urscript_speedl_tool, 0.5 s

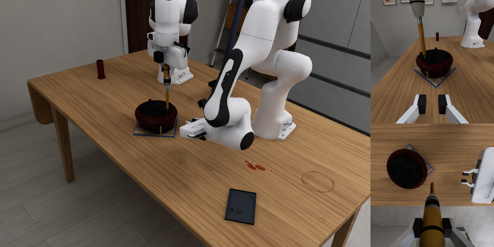R -56 533 1238, 0 100 -2, 66 -1 -75, 30. L 47 714 1153, -65 20 74, 76 5 65, 18. Camera 859, 1 53 85, 100 -3 0

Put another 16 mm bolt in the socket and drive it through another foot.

speedl(in_tool([-0.055, -0.213, 0.016, -0.02, -0.02, 0.01]), a=5) # right
rq_move(254) # right
speedl(in_tool([-0.025, -0.008, -0.104, -0.18, -0.35, 1.33]), a=5) # left
rq_move(226) # left
